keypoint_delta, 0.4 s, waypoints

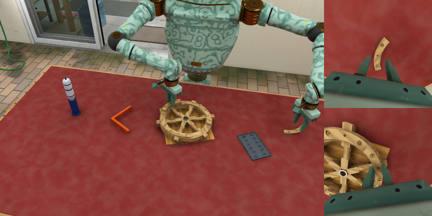R 38 919 1039, 0 100 0, -62 0 79, 22. L 639 933 888, 0 100 1, -30 -1 95, 42. Base. Camera 985, -1 68 73, 100 1 0

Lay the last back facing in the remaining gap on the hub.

R500512502489499516516499482 L500530499
